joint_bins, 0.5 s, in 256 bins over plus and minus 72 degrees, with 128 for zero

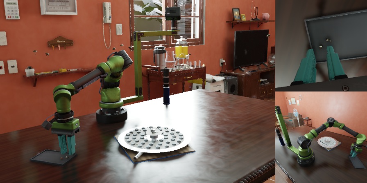R joints 16 63 -63 83 33 84 126, 300 -392 792, -1 2 -100, -83 -55 0, 24. Camera 1256 -786 1228, -77 60 -21, 62 79 -3

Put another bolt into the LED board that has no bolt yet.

130 129 130 128 129 127 125 39
